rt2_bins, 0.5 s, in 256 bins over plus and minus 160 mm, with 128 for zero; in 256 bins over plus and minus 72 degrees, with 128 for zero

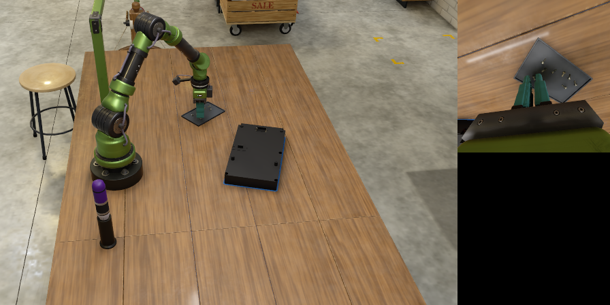R 306 290 793, 1 0 -100, 12 99 0, 11. Camera 143 -1389 1902, 13 78 -61, 99 -14 3

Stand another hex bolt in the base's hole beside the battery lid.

0 121 129 115 128 129 126 226
